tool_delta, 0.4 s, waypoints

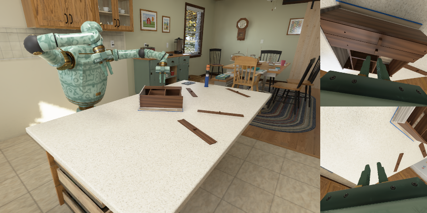R -298 183 1046, 35 93 -16, 78 -19 60, 20. L 19 316 1414, -3 90 -44, 100 0 -7, 20. Base. Camera 1240, 0 35 94, 100 0 0

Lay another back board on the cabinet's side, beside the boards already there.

R500500500 L519414378513473517504
